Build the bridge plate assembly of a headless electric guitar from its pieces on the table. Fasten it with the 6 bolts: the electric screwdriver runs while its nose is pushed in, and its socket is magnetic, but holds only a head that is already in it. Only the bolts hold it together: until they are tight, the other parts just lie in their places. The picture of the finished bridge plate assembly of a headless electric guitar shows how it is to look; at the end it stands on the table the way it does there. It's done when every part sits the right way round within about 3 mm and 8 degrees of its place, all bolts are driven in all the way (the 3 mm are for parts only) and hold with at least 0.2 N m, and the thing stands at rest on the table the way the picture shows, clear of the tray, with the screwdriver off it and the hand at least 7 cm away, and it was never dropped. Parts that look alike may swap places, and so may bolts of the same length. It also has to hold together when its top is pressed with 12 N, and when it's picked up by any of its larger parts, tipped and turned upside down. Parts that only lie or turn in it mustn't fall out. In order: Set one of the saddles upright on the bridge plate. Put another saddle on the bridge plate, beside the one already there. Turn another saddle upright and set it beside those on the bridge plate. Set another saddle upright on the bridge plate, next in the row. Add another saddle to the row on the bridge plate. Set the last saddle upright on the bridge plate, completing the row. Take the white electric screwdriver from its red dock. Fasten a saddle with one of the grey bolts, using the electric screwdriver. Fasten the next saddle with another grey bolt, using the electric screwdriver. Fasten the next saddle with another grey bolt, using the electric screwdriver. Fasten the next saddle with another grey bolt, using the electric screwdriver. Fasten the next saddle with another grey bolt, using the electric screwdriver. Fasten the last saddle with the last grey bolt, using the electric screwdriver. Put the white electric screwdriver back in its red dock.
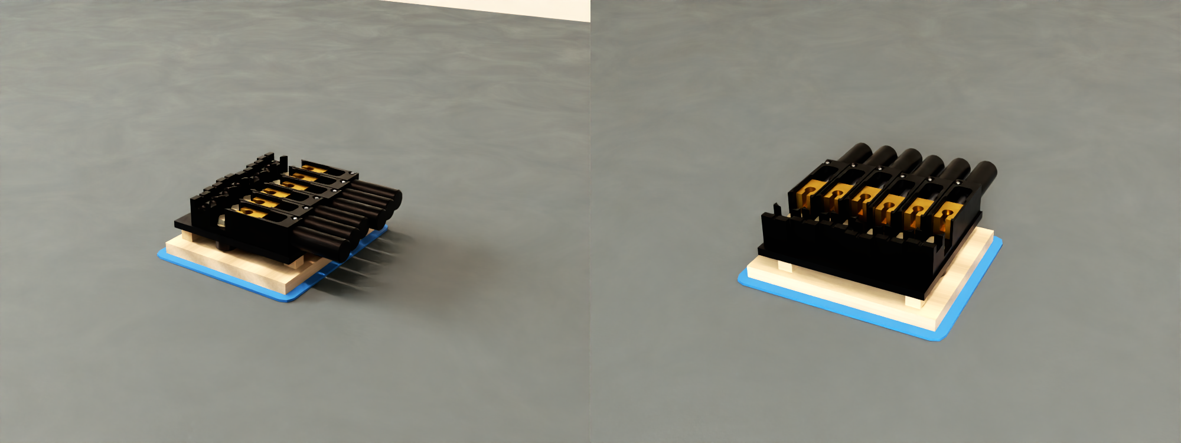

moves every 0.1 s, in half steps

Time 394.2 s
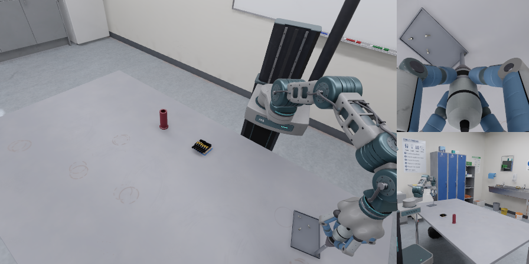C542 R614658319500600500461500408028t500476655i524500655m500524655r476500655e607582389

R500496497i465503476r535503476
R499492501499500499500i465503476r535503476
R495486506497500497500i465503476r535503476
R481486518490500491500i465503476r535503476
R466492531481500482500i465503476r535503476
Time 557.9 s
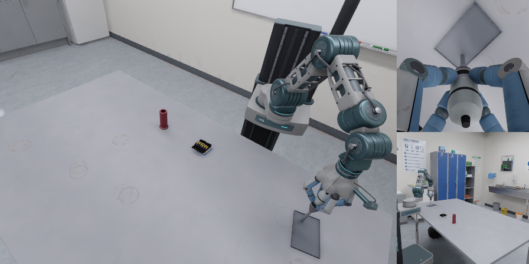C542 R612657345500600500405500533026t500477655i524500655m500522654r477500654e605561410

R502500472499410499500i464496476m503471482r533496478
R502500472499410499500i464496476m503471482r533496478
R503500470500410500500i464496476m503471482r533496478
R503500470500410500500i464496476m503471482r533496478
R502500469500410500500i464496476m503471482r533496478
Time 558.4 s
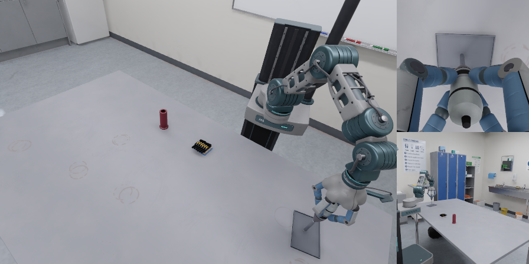C542 R613657338500600501409501459026t500477655i524500655m500522654r477500654e603566404

R502500469499410499500i464496476m503471482r533496478
R500502470499410499500i464496476m503471482r533496478
R500500470497410500500t501518491i464496475m503471481r533496477
R500500470499410501500i464496475m503471481r533496477
R502500469500410500500i464496475m503471481r533496477
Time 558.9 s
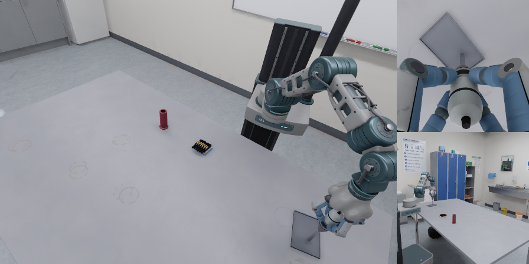C542 R613657330500600500470500405026t500477654i524500655m500522654r477500654e603572398

R502502472500410500500i464496475m503471481r533496477
R500502470499410499500i464496475m503471481r533496477
R500502470499418499500i464496475m503471481r533496477
R502502469499432501500i464496475m503471481r533496477
R505500474499456501500i464496475m503471481r533496477
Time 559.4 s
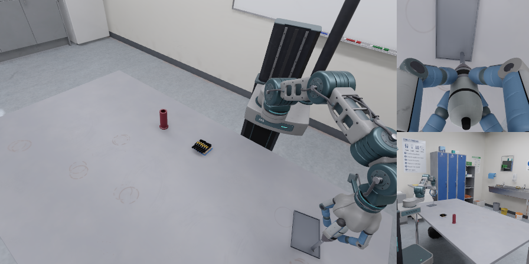C542 R613657321500600501552500415026t500477654i524500655m500522654r477500654e603580391

R505500480499480499500i464496475m503471481r533496477
R501500487i464496475m503471481r533496477
R498498493i464496475m503471481r533496477
R501498496499502501500i464496475m503471481r533496477
R501498496i464496475m503471481r533496477
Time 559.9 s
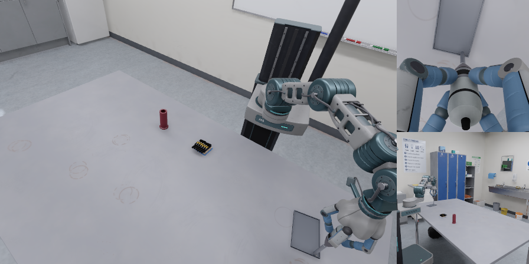C542 R614657318500600501559500419026t500477654i524500654m500522654r477500654e604584389

R500496497i464496476m503471481r533496478
R497496497i464496476m503470481r533496478
R499492499i464496476m503470481r533496478
R500486503i464496475m503471481r533496477
R488486513493506493500i464496475m503471481r533496477
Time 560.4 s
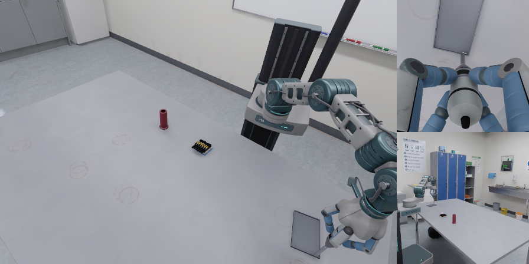C542 R614656318500600500559500419026t500477654i524500655m500522654r477500654e604583389

R473492529485516484500i464496475m503471481r533496477e434442551
R461496540481524477500i464496476m503471481r533496478
R459500541479524473500i464496476m503471481r533496478
R465506541480524471500i464496475m503471481r533496477
R462510541482524470500i464496475m503471481r533496477
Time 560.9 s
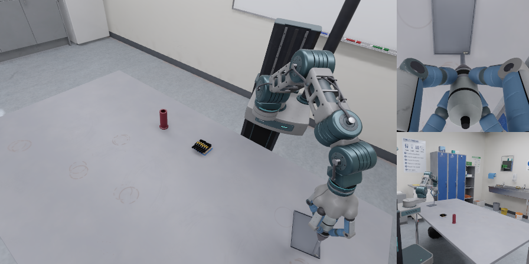C542 R606657326518597482540476412026t500477654i524500655m500522654r477500654e587568405

R461512540485524469500i464496475m503471481r533496477
R463514540486522468500i464496476m503471481r533496478
R465516538486522468500i464496476m503471481r533496478
R465518538484522467500i464496475m503471481r533496477
R466522537487520467500i464496475m503471481r533496477
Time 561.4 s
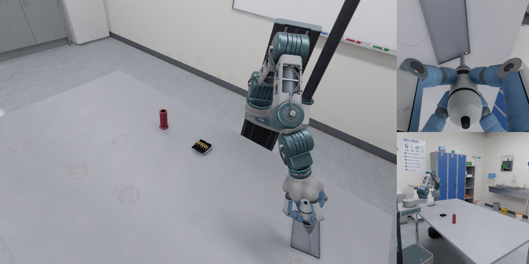C542 R597661336538585463512456411026t500477654i524500655m500522654r477500654e572563417

R467526532489520465500i464496476m503471481r533496478
R469530531490520464500i464496476m503471481r533496478
R469530531490518464500i464496476m503471481r533496478
R470532530490516464500i464496475m503471481r533496477
R470534530490516461500i464496475m503471481r533496477
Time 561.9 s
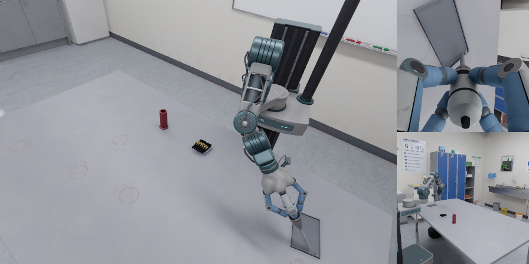C542 R590667343553568449484449415026t500477654i524500655m500522654r477500654e556570417

R473534527491514462500i464496476m503471481r533496478
R475532524491514465500i464496476m503471481r533496478
R482526519493510472500i464496476m503471481r533496478
R489518512496506480500i464496475m503471481r533496477
R495508506498504490500i464496475m503471481r533496477
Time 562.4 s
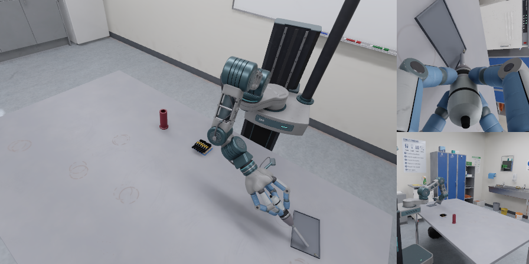C542 R584675348564546438459452422026t500477654i524500655m500522654r477500654e540586415

R497502503i464496476m503471481r533496478
Ri464496476m503471481r533496478
Ri464496476m503471481r533496478
Ri464496476m503471481r533496478
Ri464496476m503471481r533496478
Ri464496476m503471481r533496478
Ri464496476m503471481r533496478
Ri464496476m503471481r533496478
Ri464496476m503471481r533496478
Ri464496476m503471481r533496478
Ri464496476m503470481r533496478
Ri464496476m503470481r533496478
Ri464496476m503471481r533496478
Ri464496476m503471481r533496478
Ri464496476m503470481r533496478
Ri464496476m503470481r533496478
Ri464496476m503470481r533496478
Ri464496476m503470481r533496478
Ri464496476m503470481r533496478
Ri464496476m503470481r533496478
Ri464496476m503470481r533496478
Ri464496476m503470481r533496478
Ri464496476m503470481r533496478
Ri464496476m503470481r533496478
Ri464496476m503470481r533496478
Ri464496476m503470481r533496478
Ri464496476m503470481r533496478
Ri464496476m503470481r533496478
Ri464496476m503470481r533496478
Ri464496476m503470481r533496478
Ri464496476m503470481r533496478
R503500497i464496476m503470481r533496478
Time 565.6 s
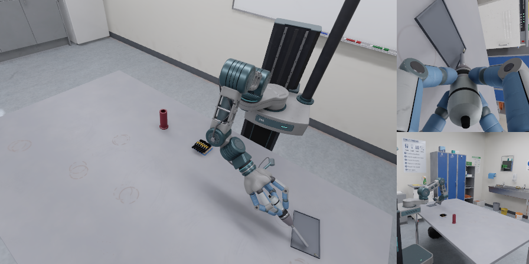C542 R584676348564545437458453423026t500477654i524500655m500522654r477500654e539587415

R507500495i464496475m503470480r533496477
R508502494i464496475m503470480r533496477
R507500493i464496476m503470481r533496478
R507500493i464496476m503470481r533496478
R507500493i464496476m503470481r533496478
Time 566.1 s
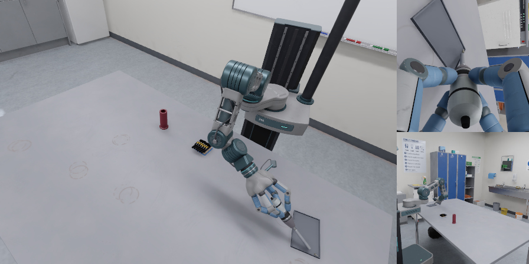C542 R586676347564545437458453423026t500477654i524500655m500522654r477500654e540587413

R508502491i464496475m503470480r533496477
R508502491i464496475m503470480r533496477
R507500493i464496475m503470481r533496478
R507500493i464496476m503470481r533496478
R507502493i464496476m503470481r533496478
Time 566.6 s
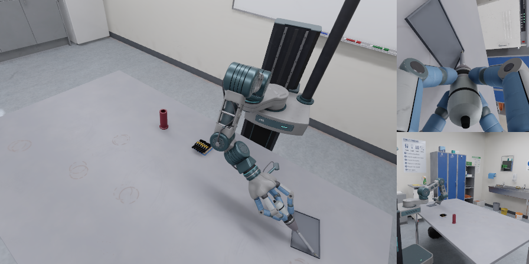C542 R588677344564545437458453423026t500477654i524500655m500522654r477500654e542588411

R508502494i464496475m503470480r533496477
R507502495i464496475m503470480r533496477
R504502496i464496476m503470481r533496478
R503502497i464496475m503470481r533496478
R501500499i464496476m503470481r533496478
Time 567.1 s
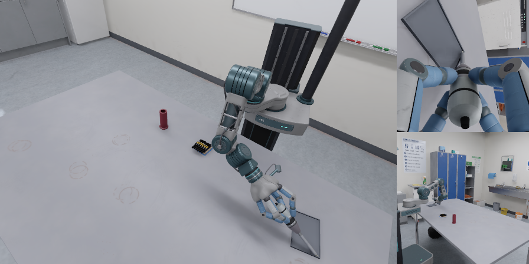C542 R589678343564545438458453423026t500477654i524500654m500522654r477500654e543589409

R501500499i464496476m503470481r533496478
R501500499i464496475m503470480r533496477
R501500499i464496475m503470480r533496477
Ri464496476m503470481r533496478
R501500499500500500500i464496476m503470481r533496478
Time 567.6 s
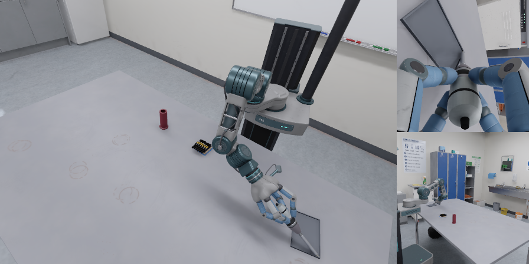C542 R590678343564545438458453423026t500477654i524500654m500522654r477500654e543590409

R500498500i464496476m503470481r533496478
Ri464496475m503470480r533496477
Ri464496475m503470480r533496477
Ri464496476m503470481r533496478
Ri464496476m503470481r533496478
Ri464496476m503470481r533496478
Ri464496475m503470480r533496477
Ri464496475m503470480r533496477
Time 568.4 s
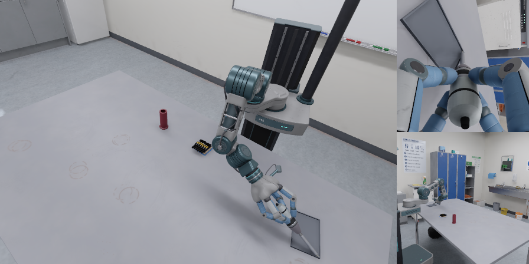C542 R590678343564545438458453423026t500477654i524500654m500522654r477500654e543590409

Ri464496476m503470481r533496478
Ri464496476m503470481r533496478
Ri464496476m503470481r533496478
R500500497i464496475m503470480r533496477
R501500496512510487500i464496475m503470480r533496477
R500498497531524469500i464496476m503470481r533496478
R500498497545532457500i464496476m503470481r533496478
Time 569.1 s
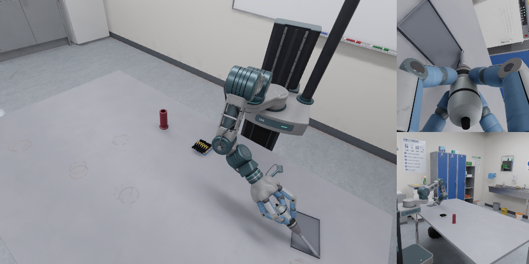C542 R589678342564545438447466422026t500477654i524500654m500522654r477500654e543589409

R500498497548534451500i464496475m503470480r533496477
R500500497548536451500i464496475m503470480r533496477
R501500499549536453500i464496475m503470480r533496477
R501498499548536454500i464496476m503470481r533496478
R500500497546536453500i464496476m503470481r533496478
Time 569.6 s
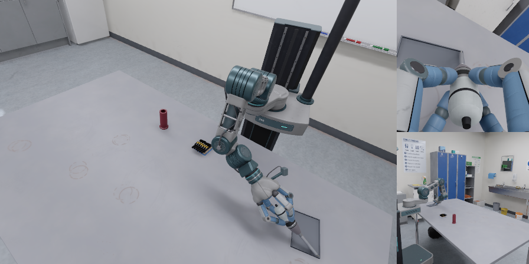C542 R589678342564545438424523439026t500477654i524500654m500522654r477500654e543589407

R500500497548534451500i464496475m503470480r533496477
R501500499548534451500i464496475m503470480r533496477
R500500500548536454500i464496475m503470480r533496477
R499500501548536454500i464496476m503470481r533496478
R497500500548536454500i464496476m503470481r533496478
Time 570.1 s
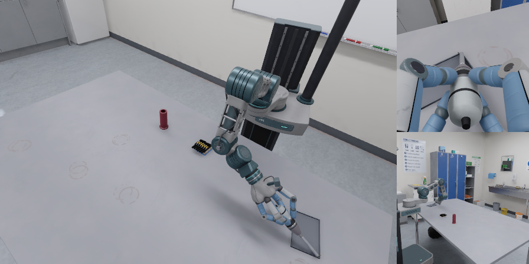C542 R589678342564545437437577490026t500477654i524500654m500522654r477500654e544589405

R500500500549534453500i464496475m503470480r533496477
R501500501549534453500i464496475m503470480r533496477
R501500501548534454500i464496475m503470480r533496477
R501498501535526465500i464496475m503470480r533496477
R501498499i464496475m503470480r533496477
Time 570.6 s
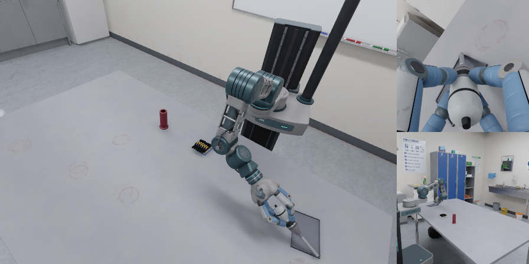C542 R589678342564544437477589539026t500477654i524500654m500522654r477500654e544590405

R501498499504502498500i464496475m503470480r533496477
R501496499i464496475m503470480r533496478
Ri464496475m503470480r533496478
R500496500i464496475m503470480r533496478
R497494503i464496475m503470480r533496478
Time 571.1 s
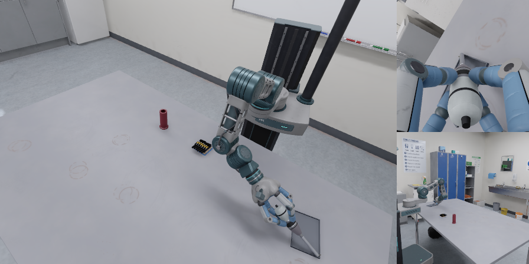C542 R590678341564545438478588541026t500477654i524500655m500522654r477500654e544589405

R495492509i464496475m503470480r533496478
R497476506506500508500i464496475m503470480r533496478
R508456497516498521500i464496476m503470481r533496478
R522442485525498529500i464496476m503470481r533496478
R530438476528498534500i464496475m503470480r533496478
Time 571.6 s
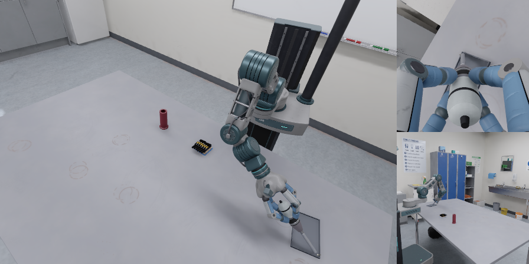C542 R591671341558559444467580550026t500477655i524500655m500522654r477500654e556574409

R533440470530496536500i464496475m503470480r533496478
R537442466530496536500i464496475m503470480r533496478
R540448463530498536500i464496475m503470480r533496478
R542452460531498537500i464496475m503470480r533496478
R545458457531496537500i464496475m503470480r533496478
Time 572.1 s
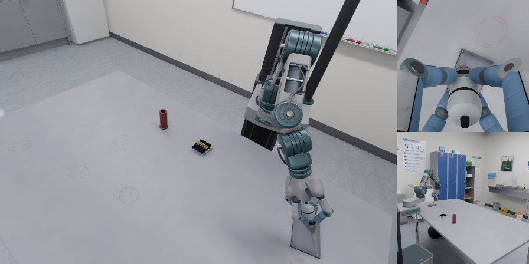C542 R600658333535587467443548567026t500477655i524500654m500522654r477500654e583561412

R548462457530496536500i464496475m503470480r533496478
R549468456530496536500i464496475m503470480r533496478
R549474456530496536500i464496475m503470480r533496478
R545482460528498531500i464496475m503470480r533496478
R537488469521498525500i464496475m503470480r533496478
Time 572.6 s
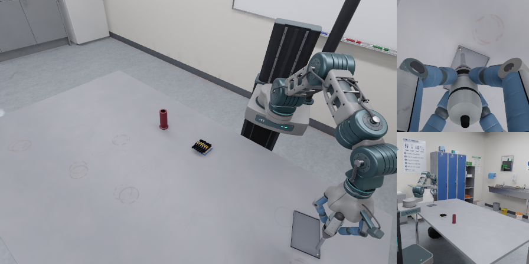C542 R610652324509599492432512572026t500477655i524500654m500522654r477500654e602571397

R525492482513498515500i464496475m503470480r533496478
Ri464496475m503470480r533496478
R504498498i464496475m503470480r533496478
Ri464496475m503470480r533496478
Ri464496475m503470480r533496478
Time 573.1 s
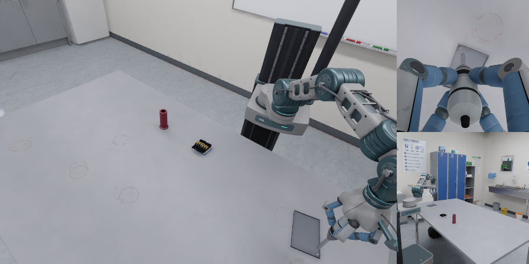C542 R614651321500600500431500572026t500477655i524500654m500522654r477500654e608577392

Ri464496475m503470480r533496478
Ri464496475m503470480r533496478
Ri464496475m503470480r533496478
Ri464496475m503470480r533496478
Ri464496475m503470480r533496478
Ri464496475m503470480r533496478
Ri464496475m503470480r533496478
Ri464496475m503470480r533496478
Ri464496475m503470480r533496478
Ri464496475m503470480r533496478
Ri464496475m503470480r533496478
Ri464496475m503470480r533496478
Ri464496475m503470480r533496478
Ri464496475m503470480r533496478
Ri464496475m503470480r533496478
Ri464496475m503470480r533496478
Ri464496475m503470480r533496478
Ri464496475m503470480r533496478
Ri464496475m503470480r533496478
Ri464496475m503470480r533496478
Ri464496475m503470480r533496478
Ri464496475m503470480r533496478
Ri464496475m503470480r533496478
Ri464496475m503470480r533496478
R500496500500494500500i464496475m503470480r533496478
R500496500500482500500i464496475m503470480r533496478
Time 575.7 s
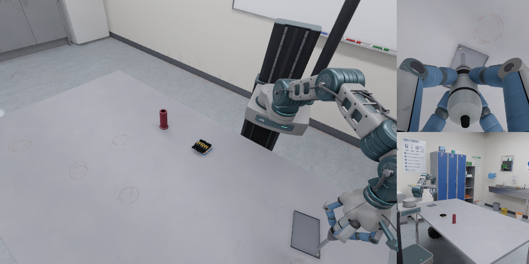C542 R614651321500600500429500571026t500477655i524500654m500522654r477500654e608577392

R500498500500464500500i464496475m503470480r533496478
R501500499500446500500i464496475m503470480r533496478
R501500499500434500500i464496475m503470480r533496478
R504500498500428500500i464496475m503470480r533496478
R501500499500428500500i464496475m503470480r533496478
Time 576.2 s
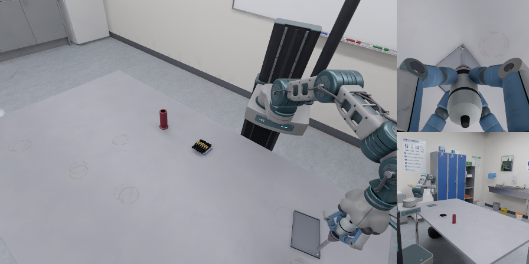C542 R615651320500600500402500521026t500477655i524500654m500522654r477500654e607578392

R501500499500428500500i464496475m503470480r533496478
R501500499500428500500i464496475m503470480r533496478
R503498500500428500500i464496475m503470480r533496478
R501498499500428500500i464496475m503470480r533496478
R501500499501428499500i464496475m503470480r533496478
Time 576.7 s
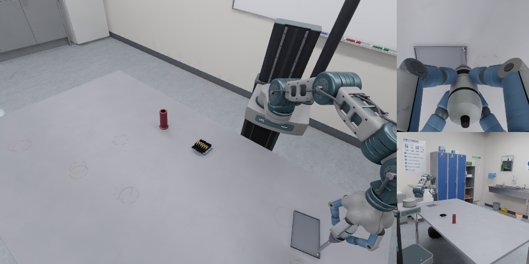C542 R615651320500600500410500456026t500477655i524500654m500522654r477500654e606579391

R500500500501428499500i464496475m503470480r533496478
R501500499500428500500i464496475m503470480r533496478
R503500500499428499500i464496475m503470480r533496478e492508500
R503500500500430500500i464496475m503470480r533496478
R500500500500430500500i464496475m503470480r533496478
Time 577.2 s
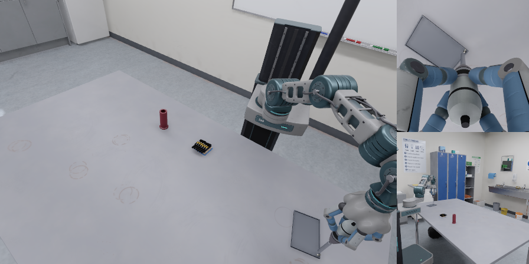C542 R615652319500600500451500413026t500477655i524500654m500522654r477500654e605581390

R501500499500428500500i464496475m503470480r533496478
R501500499500428500500i464496475m503470480r533496478
R500498500500428500500i464496475m503470480r533496478
R500500500500428500500i464496475m503470480r533496478
R500500500500428500500i464496475m503470480r533496478
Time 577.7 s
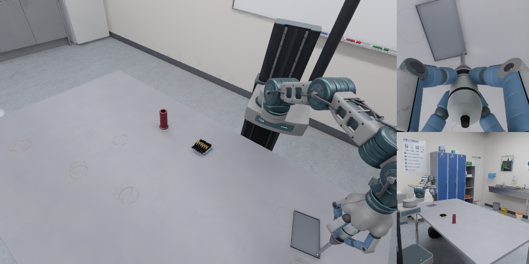C542 R616653319500600500516500401026t500477655i524500654m500522654r477500654e604583390

R501502499500428500500i464496475m503470480r533496478
R501502499500428500500i464496475m503470480r533496478
R500506500500434500500i464496475m503470480r533496478
R500510500500444500500i464496475m503470480r533496478
R500514500500462500500i464496475m503470480r533496478
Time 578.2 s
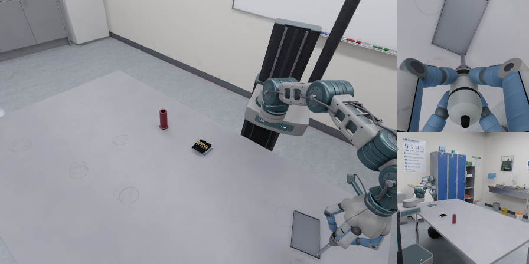C542 R616655319500600501571500429026t500477655i524500654m500522654r477500654e603585389

R500512500500482500500i464496475m503470480r533496478
R499506501i464496475m503470480r533496478
R497500506i464496475m503470480r533496478
R496498507i464496475m503470480r533496478e488496508
R495498509i464496475m503470480r533496478
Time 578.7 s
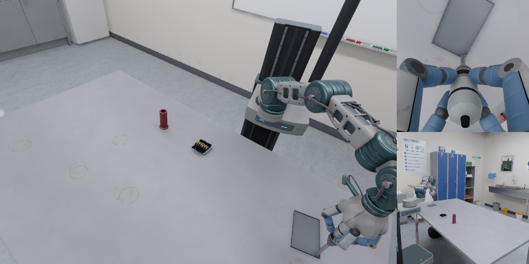C542 R615657320500600501576500435026t500477655i524500654m500522654r477500654e602585390

R495498509i464496475m503470480r533496478
R499502504i464496475m503470480r533496478
R501502501500508500500i464496475m503470480r533496478
R499502501500528500500i464496475m503470480r533496478
R499502501500550500500i464496475m503470480r533496478
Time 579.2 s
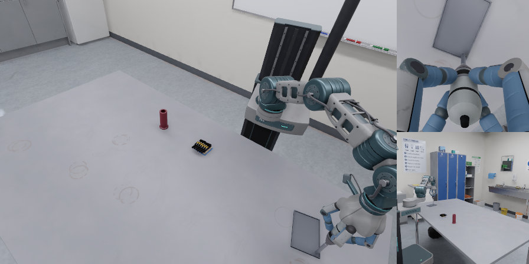C542 R615657321500600500566500425026t500477655i524500654m500522654r477500654e601584391

R499502501500568500500i464496475m503470481r533496478
R499500501500576500500i464496475m503471481r533496478
R497500500500578500500i464496475m503470481r533496478
R497500500500578500500i464496475m503470481r533496478
R497500500500580500500i464496475m503470481r533496478
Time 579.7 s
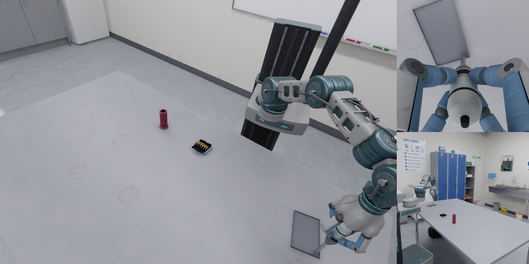C542 R614657321500600500502500400026t500477655i524500654m500522654r477500654e602582391

R499500499500576500500i464496475m503470481r533496478
R498500496500568500500i464496475m503470481r533496478
R501500490500550500500i464496475m503470481r533496478
R501500487500524500500i464496475m503470481r533496478
R501500487i464496475m503470480r533496478
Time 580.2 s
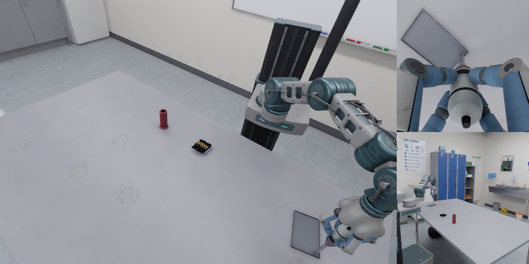C542 R614657319500600501459501409026t500477654i524500655m500522654r477500654e604583389

R501498493i464496475m503470480r533496478
R500498494i464496475m503470480r533496478
Ri464496475m503470480r533496478
R498496496i464496475m503470480r533496478
Ri464496475m503470480r533496478
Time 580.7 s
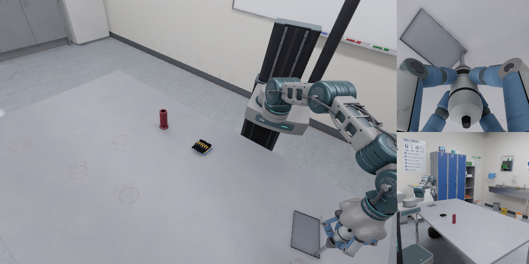C542 R614657318500600501459501409026t500477654i524500654m500522654r477500654e604585388

R499492499i464496475m503470480r533496478
R499488504499500499500i464496475m503470480r533496478
R489486515491500495500i464496475m503470480r533496478
R473490529484500485500i464496475m503470480r533496478
R458496543478500477500i464496475m503470480r533496478e414434573
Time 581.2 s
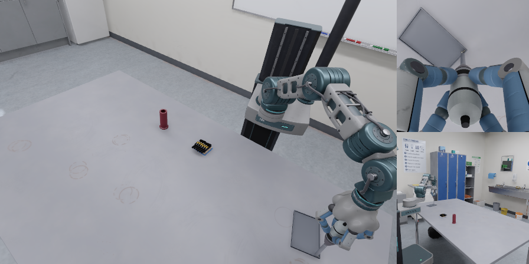C542 R611655321507599493459496409026t500477654i524500654m500522654r477500654e598577394

R454502547475500471500i464496475m503470480r533496478
R457508547475500471500i464496475m503470480r533496478
R459510547475500471500i464496475m503470480r533496478
R461514545475500471500i464496475m503470480r533496478
R459518544476498473500i464496475m503470480r533496478
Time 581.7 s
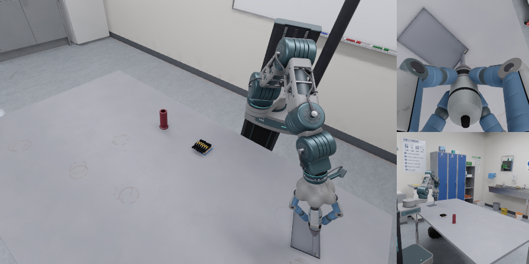C542 R602658331529592472457486411026t500477654i524500654m500522654r477500654e578566412

R461522543475498474500i464496475m503470480r533496478
R463526540473500473500i464496475m503470480r533496478
R463526540475500471500i464496475m503470480r533496478
R465530538476498473500i464496475m503470480r533496478
R465534535475500474500i464496475m503470480r533496478
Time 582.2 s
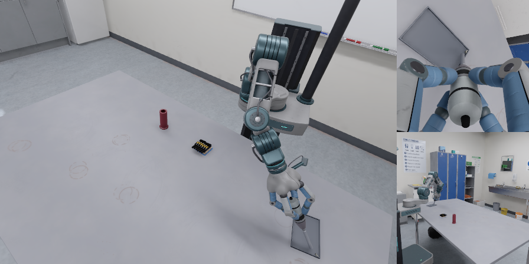C542 R592666342551571451452476415026t500477654i524500654m500522654r477500654e561567420

R467538532473500473500i464496475m503470480r533496478
R470538532475500474500i464496475m503470480r533496478
R473538527476500475500i464496475m503470480r533496478
R480532522479500478500i464496475m503470480r533496478
R484522515487500485500i464496475m503470480r533496478
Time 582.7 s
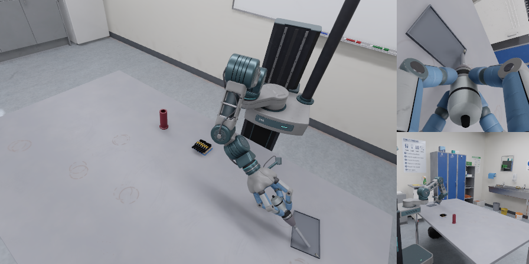C542 R585675348563548439446470421026t500477654i524500654m500522654r477500654e543584418

R491510510493500490500i464496475m503470480r533496478
Ri464496475m503470480r533496478
Ri464496475m503470480r533496478
Ri464496475m503470480r533496478
Ri464496475m503470480r533496478
Ri464496475m503470480r533496478
Ri464496475m503470480r533496478
Ri464496475m503470480r533496478
Ri464496475m503470480r533496478
Ri464496475m503470480r533496478
Ri464496475m503470480r533496478
Ri464496475m503470480r533496478
Ri464496475m503470480r533496478
Ri464496475m503470481r533496479
Ri464496475m503470481r533496479
Ri464496475m503470480r533496478
Ri464496475m503470480r533496478
Ri464496475m503470480r533496478
Ri464496475m503470480r533496478
Ri464496475m503470480r533496478
Ri464496475m503470480r533496478
Ri464496475m503470480r533496478
Ri464496475m503470480r533496478
Ri464496475m503470480r533496478
Ri464496475m503470480r533496478
Ri464496475m503470480r533496478
Ri464496475m503470480r533496478
Ri464496475m503470480r533496478
Ri464496475m503470480r533496478
R501500499i464496475m503470480r533496478
